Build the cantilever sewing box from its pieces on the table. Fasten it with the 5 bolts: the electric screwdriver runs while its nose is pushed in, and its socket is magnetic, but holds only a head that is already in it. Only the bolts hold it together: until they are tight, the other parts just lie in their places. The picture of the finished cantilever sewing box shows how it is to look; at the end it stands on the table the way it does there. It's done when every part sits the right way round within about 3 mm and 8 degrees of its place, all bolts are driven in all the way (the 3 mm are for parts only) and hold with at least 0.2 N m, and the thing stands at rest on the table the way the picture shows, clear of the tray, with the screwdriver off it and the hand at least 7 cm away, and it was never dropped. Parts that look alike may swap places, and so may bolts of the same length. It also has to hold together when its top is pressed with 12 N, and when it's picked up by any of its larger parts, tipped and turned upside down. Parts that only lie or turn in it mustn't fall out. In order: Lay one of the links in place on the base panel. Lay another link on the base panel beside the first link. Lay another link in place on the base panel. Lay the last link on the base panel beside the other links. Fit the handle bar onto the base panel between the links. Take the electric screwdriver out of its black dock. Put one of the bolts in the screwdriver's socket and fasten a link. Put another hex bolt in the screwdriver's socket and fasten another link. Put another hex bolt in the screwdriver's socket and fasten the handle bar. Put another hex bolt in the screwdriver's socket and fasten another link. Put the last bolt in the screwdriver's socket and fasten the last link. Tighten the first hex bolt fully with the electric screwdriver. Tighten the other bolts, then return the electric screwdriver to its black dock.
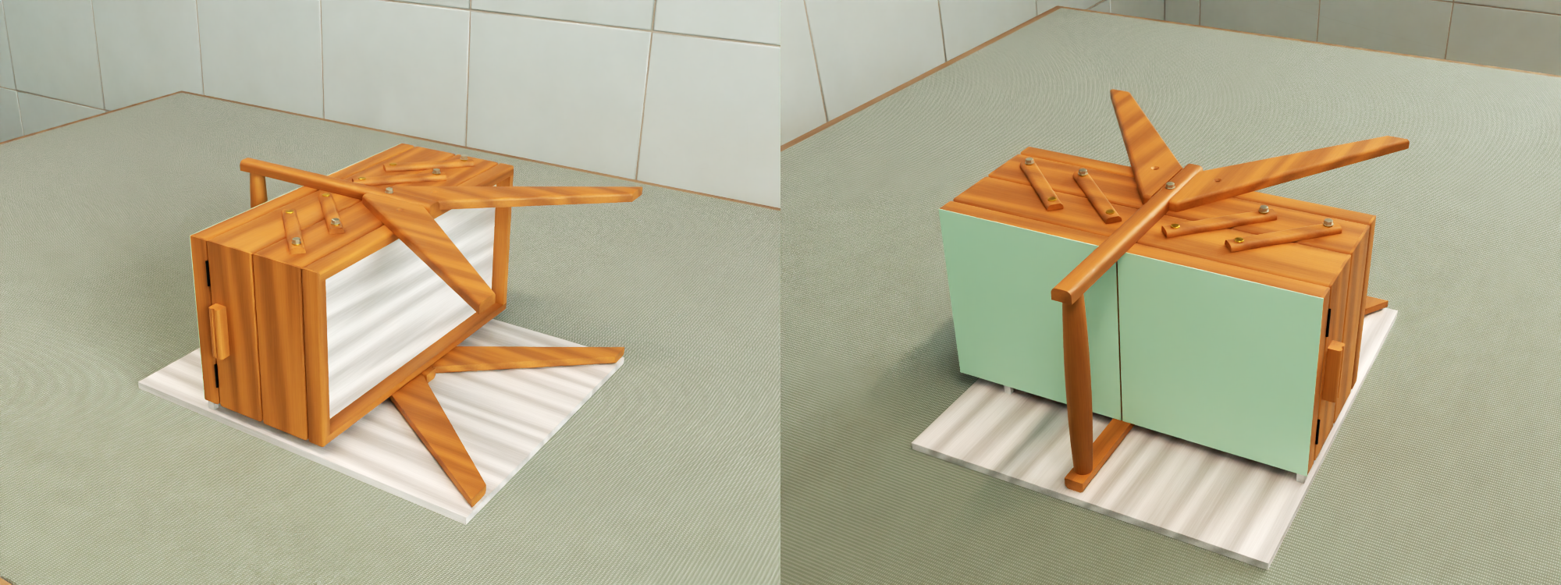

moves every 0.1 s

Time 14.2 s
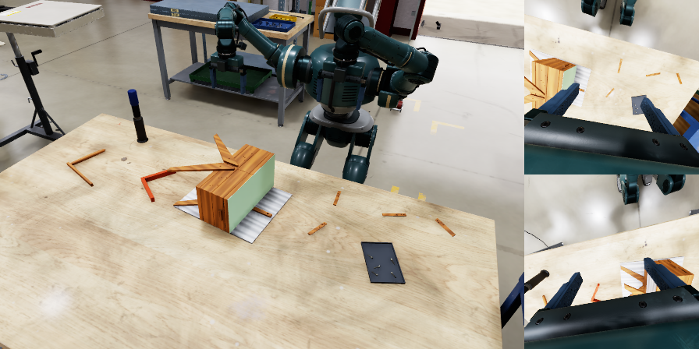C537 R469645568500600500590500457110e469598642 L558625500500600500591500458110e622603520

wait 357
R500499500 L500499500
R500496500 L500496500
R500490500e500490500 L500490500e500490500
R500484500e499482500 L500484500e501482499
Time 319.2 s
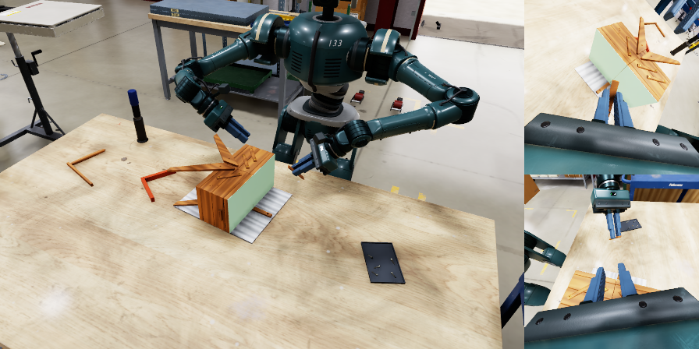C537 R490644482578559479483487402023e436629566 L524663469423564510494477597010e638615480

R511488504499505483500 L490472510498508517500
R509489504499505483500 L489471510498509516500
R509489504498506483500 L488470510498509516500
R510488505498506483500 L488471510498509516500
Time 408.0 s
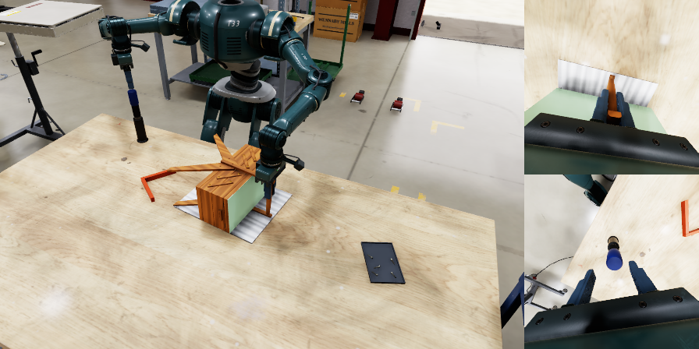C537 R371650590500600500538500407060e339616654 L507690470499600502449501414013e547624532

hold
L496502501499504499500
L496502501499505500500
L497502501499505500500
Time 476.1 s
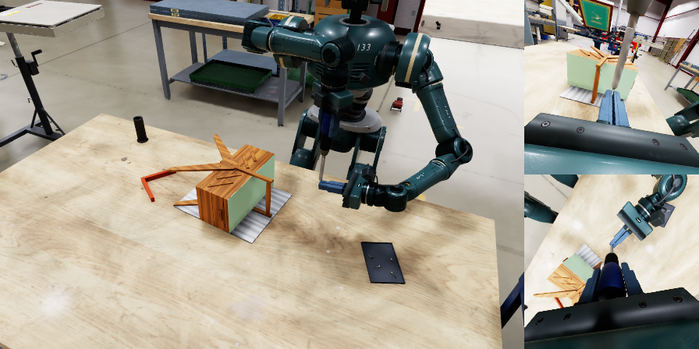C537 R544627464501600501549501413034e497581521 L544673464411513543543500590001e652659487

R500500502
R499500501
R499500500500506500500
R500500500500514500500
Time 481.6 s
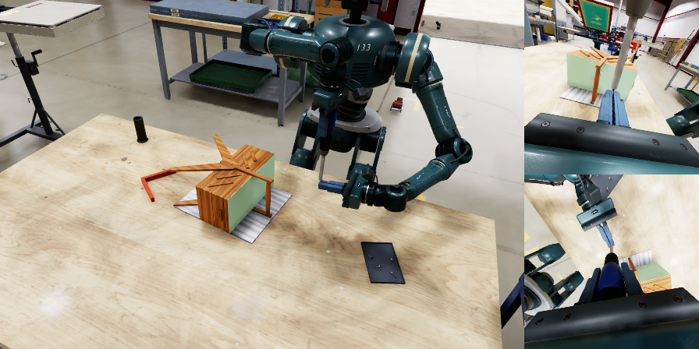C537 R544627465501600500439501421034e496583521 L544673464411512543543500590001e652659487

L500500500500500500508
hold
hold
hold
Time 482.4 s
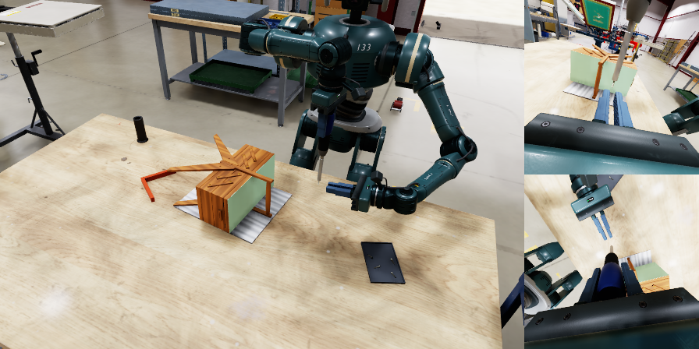C537 R543627465501600500442500419034e495583521 L551673460411515542542495591009e655657487

R473497500500490500500 L513503490511496489500
R464496498500485500500 L507503493512496487500
R458496498501483500500 L503504494512496487500
R457496499501482500500 L503505495512496487500
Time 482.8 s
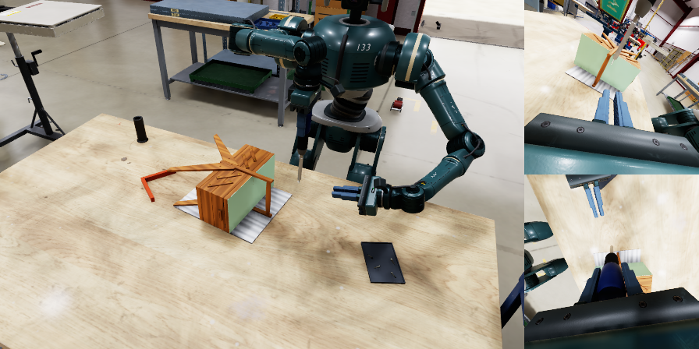C537 R526626464501600501462501408034e487584525 L554675457412524540533471590009e658653485

R456495500500482500500 L504505494512496487500
R456495501499482500500 L504505494512495488500
R456496500500482500500 L504506494512495488500
R455496500500482501500 L504505493512495487500
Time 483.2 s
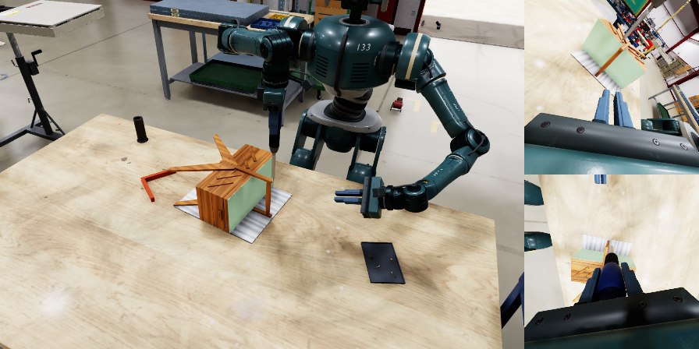C537 R506625464501600501489501401034e478586530 L556677454414533539519450584009e659649482

R455496500500482500500 L504505493511494487500
R456495501500482500500 L504504494511493487500
R456495501500482500500 L504504494511493488500
R456495501500482500500 L504504493511493488500
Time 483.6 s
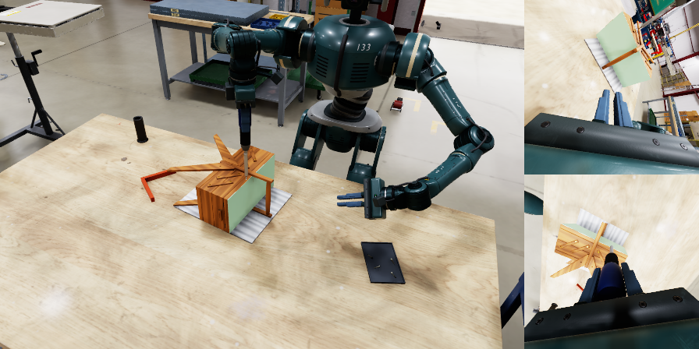C537 R486623464501600501516501401034e473587534 L558680451418543537499434575009e659645480

R455495501500482501500 L504505493511493488500
R455495501500482501500 L504505494511492488500
R457494501500483500500 L504504494511491488500
R459495501500484500500 L504504493510491488500
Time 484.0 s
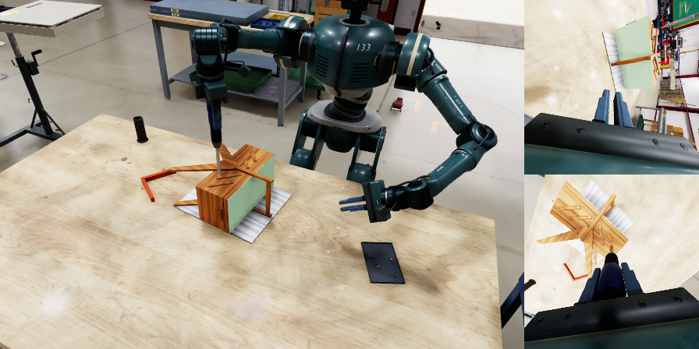C537 R466621464501600501541501409034e471587536 L559682448422552535477424561009e659642478

R470501500500488500500 L504505493510491488500
R486510499500493501500 L504505494510491488500
R496511498 L504505495510491489500
L504505494510490489500
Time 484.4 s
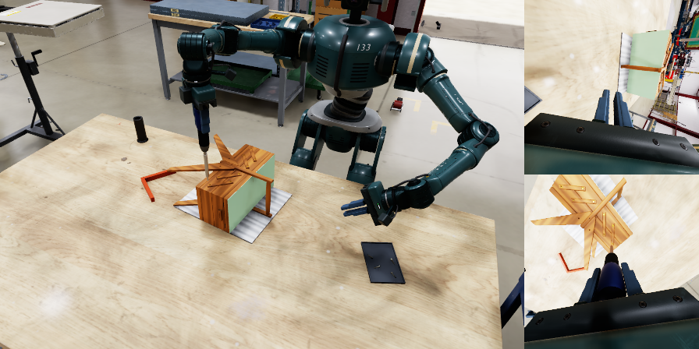C537 R460625464500600501549501413034e471588535 L561684446427560533456422544009e658639476

R501500500 L504504493509489488500
L505504493509490488500
L505504492509489489500
L504505493508489489500
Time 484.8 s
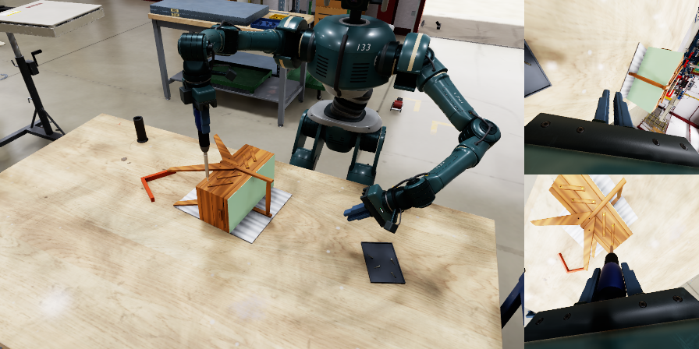C537 R460625464500600501549501413034e471588535 L563686442433568530436427524009e657636474

L504504493508488489500
L505503493508488489500
L505504493508488490500
L504504493508488490500
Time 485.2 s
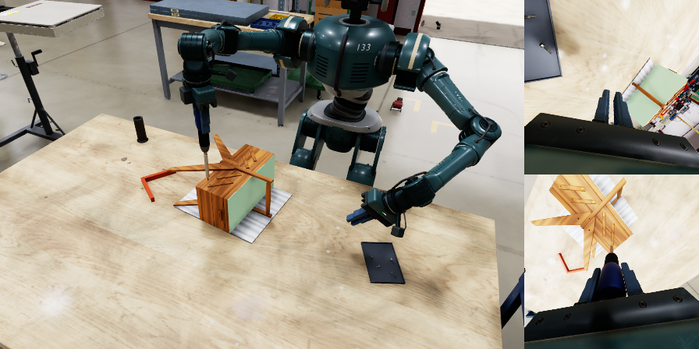C537 R460625464500600501549501413034e471588535 L565688439439575527423437502009e655633472

L505504494507487489500e497491495
L506504494507487490500
L506504493507486490500
L505504493506486490500
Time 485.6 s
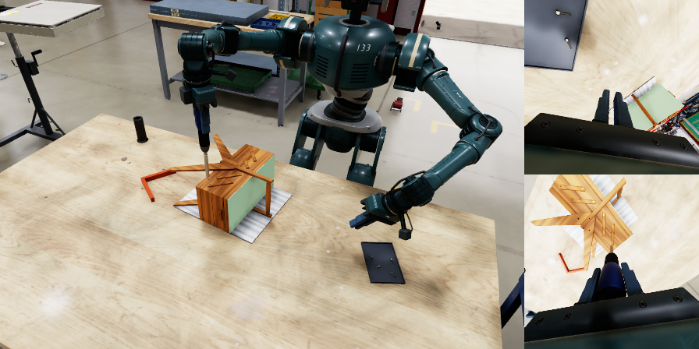C537 R460625464500600501549501413034e471588535 L568689436447581523416451479009e654630470

L505503493505486490500
L505504493506486490500
L505504493506486491500
L505504494505486491500
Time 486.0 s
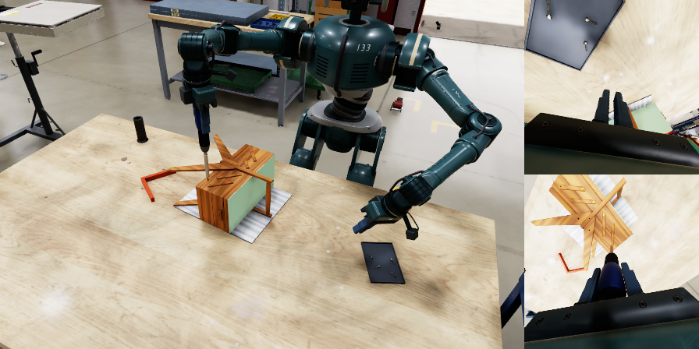C537 R460625464500600501549501413034e471588535 L570691433454587520417466457009e652628469

L505504493505485491500
L505503493504485491500
L505503493504485491500
L505504493504485491500
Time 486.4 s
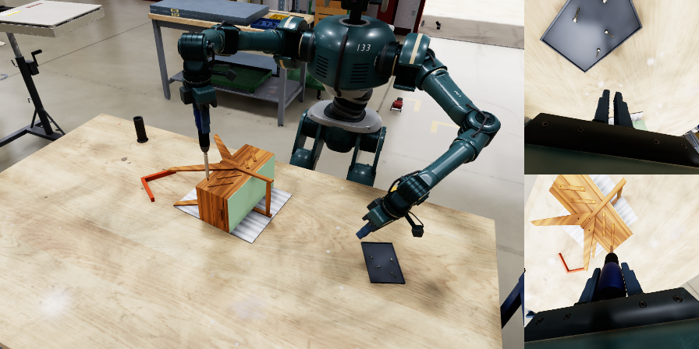C537 R460625464500600501549501413034e471588535 L572693430462591516426480436009e650626468

L505504494503485491500
L505504494503484491500
L504503493503484492500
L504504493502484492500
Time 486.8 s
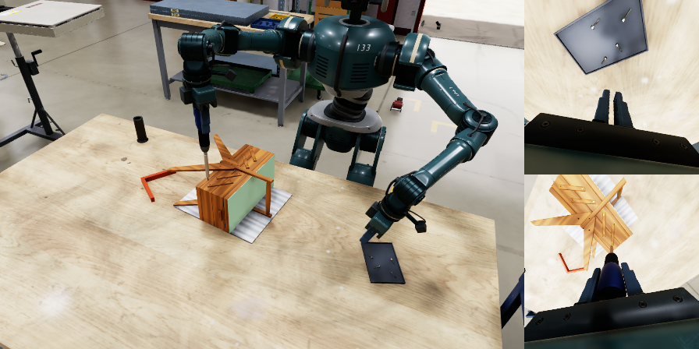C537 R460625464500600501549501413034e471588535 L574694427471595512442493419009e647625466

L504503494502484492500
L504503494502484493500
L505503494501484493500
L505503494500483493500
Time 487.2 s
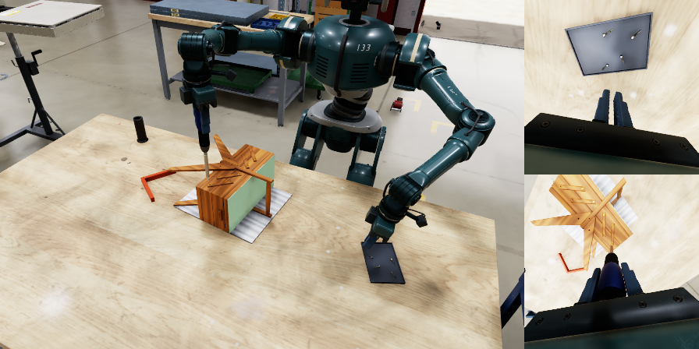C537 R460625464500600501549501413034e471588535 L576696424479598508463500407009e644624466

L504503493500483493500
L504504493500484493500
L505504493500484493500
L506504493500483493500
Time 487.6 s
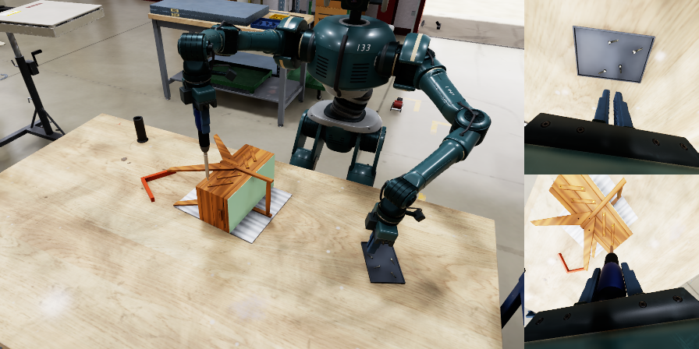C537 R460625464500600501549501413034e471588535 L578698421488599504488503401009e641623465

L506504493499483493500
L506503493499483494500
L506504493499484494500
L505505495499485494500
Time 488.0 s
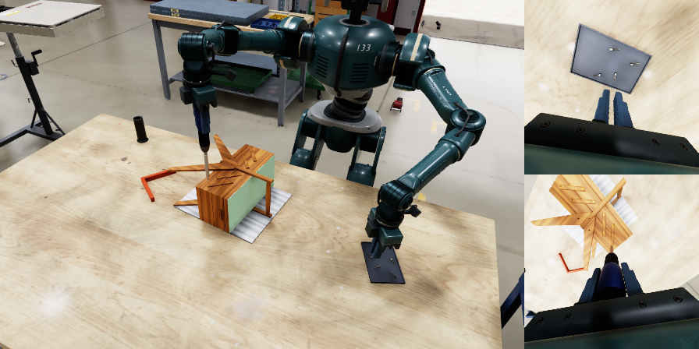C537 R460625464500600501549501413034e471588535 L580699418498600501514501401009e638623464

L503510497499489495500
L501515500500494498500
L501513501
hold
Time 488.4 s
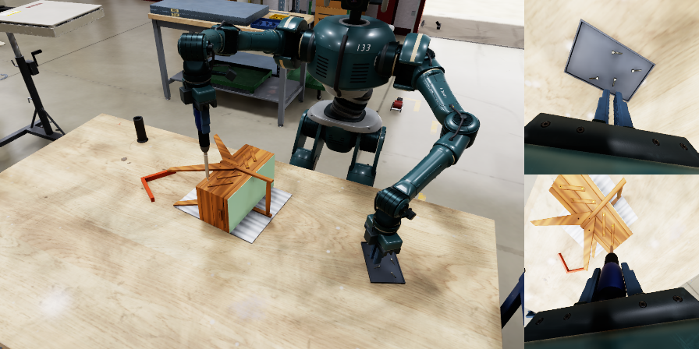C537 R460625464500600501549501413034e471588535 L581704418501600501523500403009e635625464

L500501500
L500500500
hold
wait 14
R502502501499500500500
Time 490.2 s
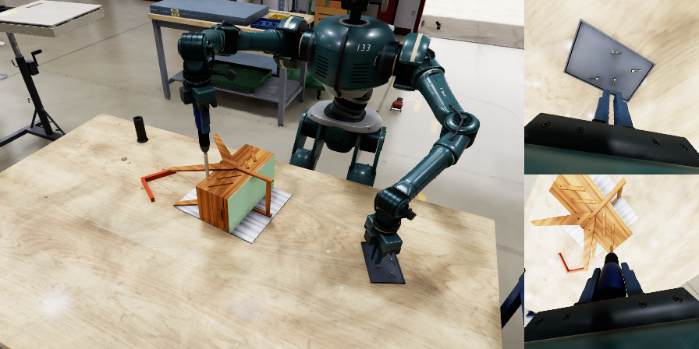C537 R460625464500600501549501413034e471588535 L581704418500600500522500403009e635625464

R503505501
R502506501
R500505500500500499500
R500504500
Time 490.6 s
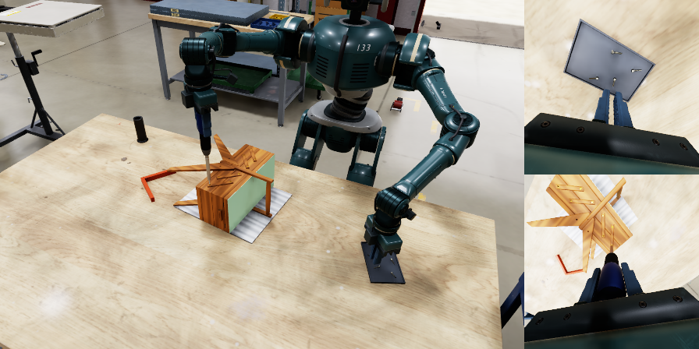C537 R461628464501600501549500413034e469590536 L581704418500600500522500403009e635625464

R500503500
hold
R500501500
hold
R500501499
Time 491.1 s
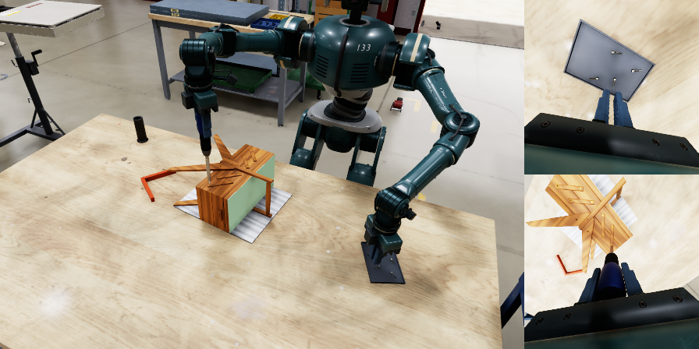C537 R461628464501600500549500413034e469590536 L581704418500600500522500403009e635625464

R501500499
hold
R501500500
R500500501
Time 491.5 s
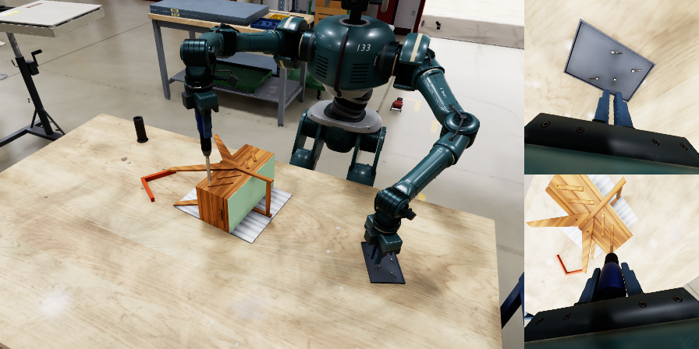C537 R461628464501600501549500413034e469590536 L581704418500600500522500403009e635625464

hold
R499499501
hold
R499499500
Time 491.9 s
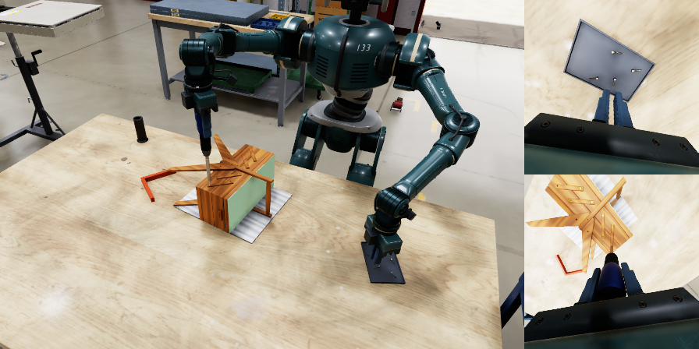C537 R461628464501600500549500413034e469590537 L581704418500600500522500403009e635625464

R500499499
R501500499
hold
hold
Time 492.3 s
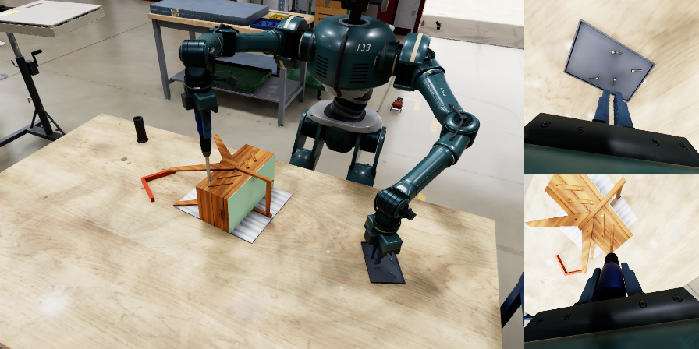C537 R461629464501600501549500413034e469591536 L581704418500600500522500403009e635625464

R500499501
hold
hold
hold
Re499504499
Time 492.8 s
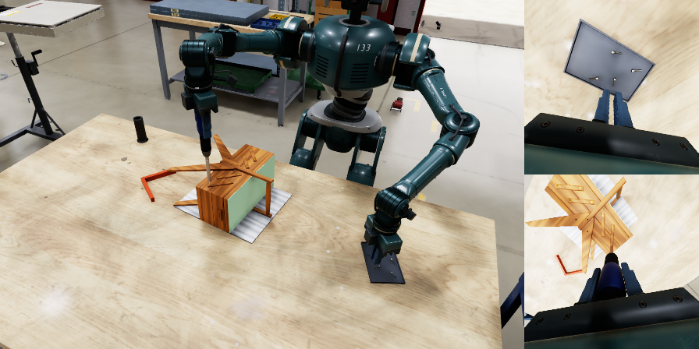C537 R461629464501600500549500413034e469591536 L581704418500600500522500403009e635625464

hold
R500500500
R501502500
R501505499
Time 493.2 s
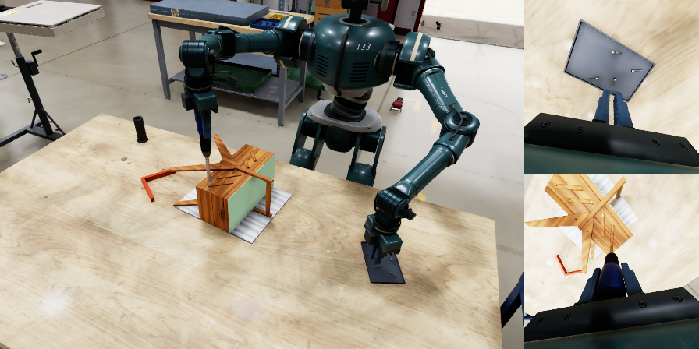C537 R461629464501600500549500413034e469592536 L581704418501600500522500403009e634625464

R501506500
R501505500
R500505500
R500507500
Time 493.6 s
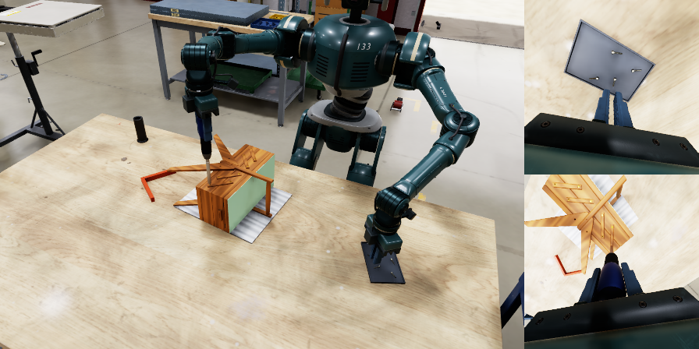C537 R461631464500600500549500413034e468593536 L581704418500600500522500403009e634625464

hold
hold
R500505500
R500506500
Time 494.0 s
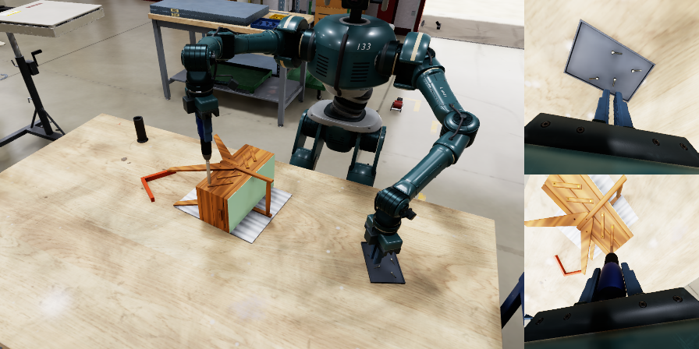C537 R461631464500600500549500413034e468593537 L581704418500600500522500403009e634625464

hold
R500505499
R500506499
R500506500
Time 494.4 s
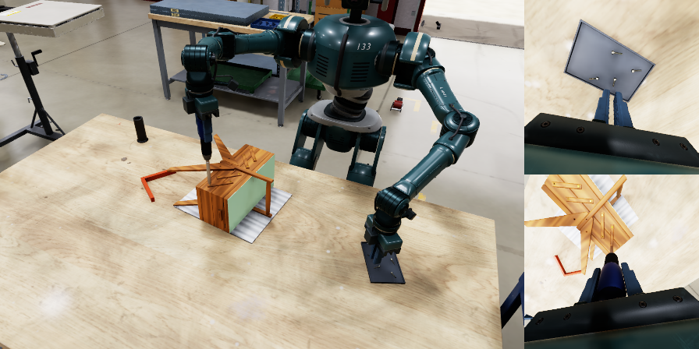C537 R461632464500600500549500413034e468593536 L581704418500600500522500403009e634625464

hold
R499506500
R500506499
hold
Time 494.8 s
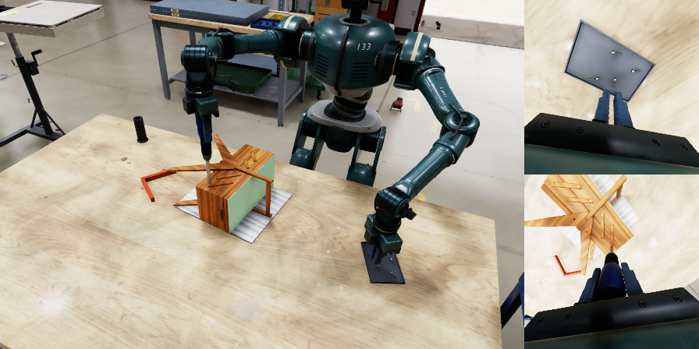C537 R461632464500600500549500413034e468593536 L581704418500600500522500403009e634625464

R500506500
hold
hold
R500506499
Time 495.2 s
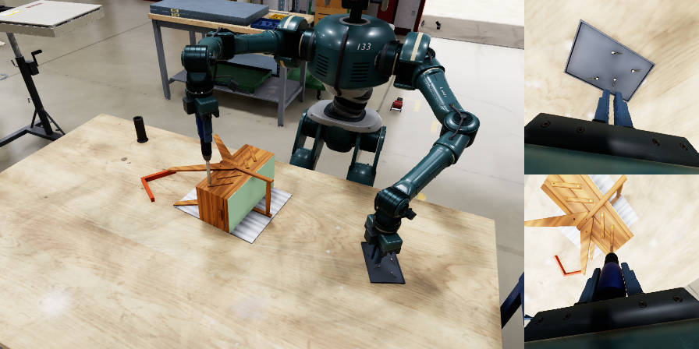C537 R461632464500600500549500413034e468593537 L581704418500600500522500403009e634625464

hold
R500506500
hold
R499506500
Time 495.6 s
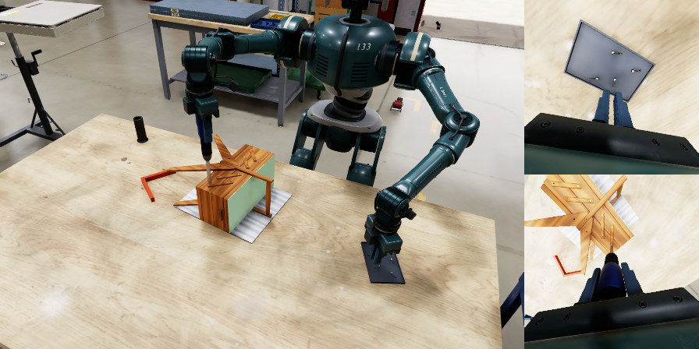C537 R461632464500600500549500413034e468594537 L581704418500600500522500403009e634625464

R500506499
hold
R500507499
R500506500
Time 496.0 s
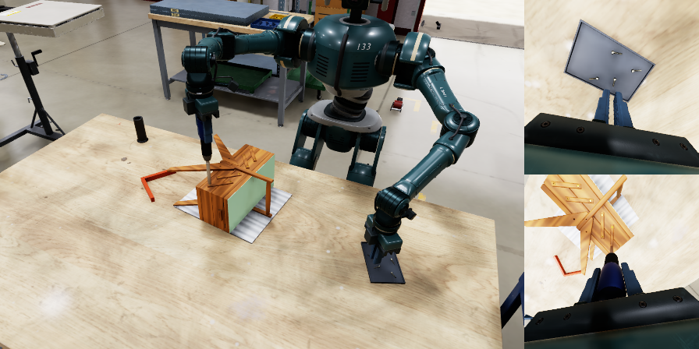C537 R461632464500600500549500413034e468594536 L581704418500600500522500403009e634625464

hold
hold
R500507500
hold
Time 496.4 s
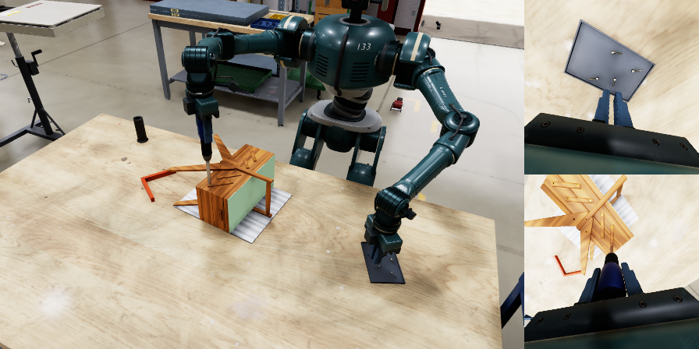C537 R461632464500600500549500413034e468594537 L581704418500600500522500403009e634625464

hold
hold
hold
hold
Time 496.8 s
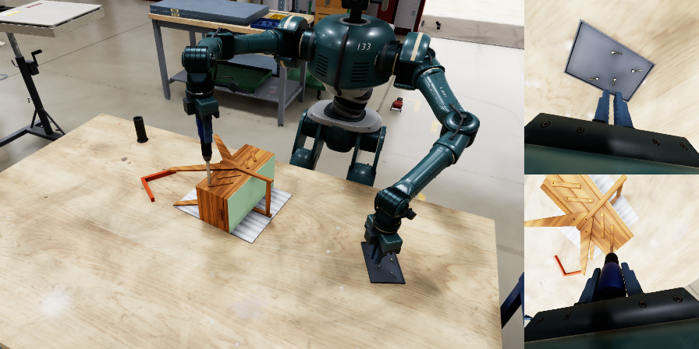C537 R461632464500600500549500413034e468594537 L581704418500600500522500403009e634625464

hold
hold
hold
hold
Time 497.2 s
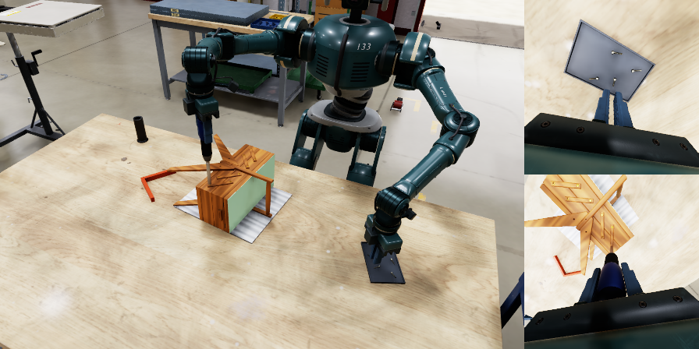C537 R461633464500600500549500413034e468594537 L581704418500600500522500403009e634625464

hold
R500507500
hold
hold
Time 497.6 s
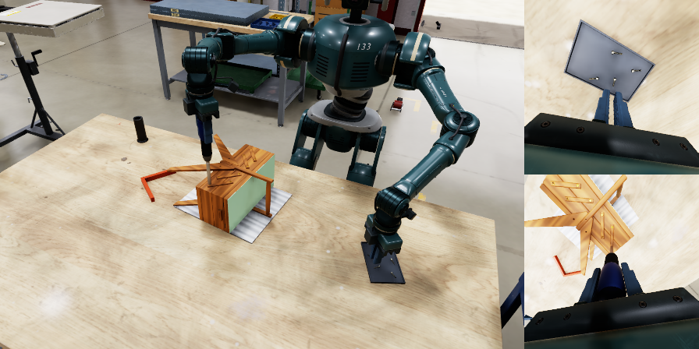C537 R461633464500600500549500413034e468594537 L581704418500600500522500403009e634625464

R500506499
hold
hold
R500507500
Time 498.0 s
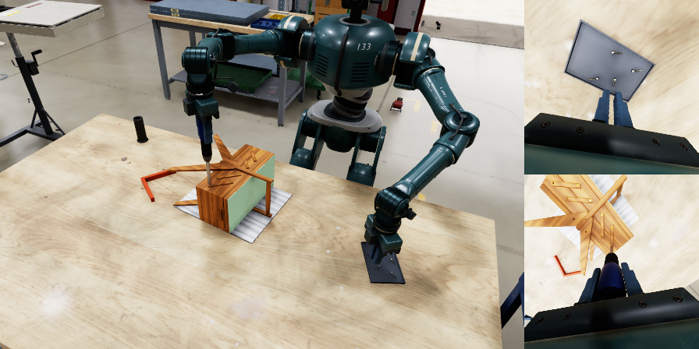C537 R461633464500600500549500413034e468594537 L581704418500600500522500403009e634625464

hold
hold
hold
hold
